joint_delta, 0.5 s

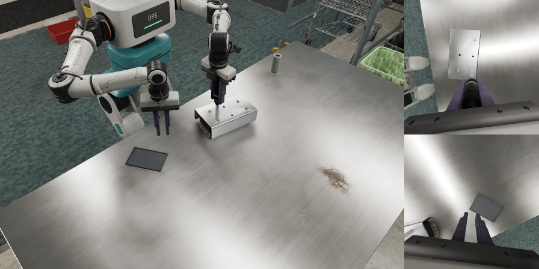R joints 80 53 -74 103 -94 99 -89, 459 -269 912, 0 0 -100, -68 -74 0, 22. L joints 96 -9 -84 45 89 -103 139, 529 -34 967, -4 10 -99, 100 -8 -5, 30. Torso joints 329. Base. Camera 1125 -832 1745, -46 54 -70, 76 65 1

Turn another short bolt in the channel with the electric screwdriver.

R500499500498500500499500 L490504498506494507502484 B500500500
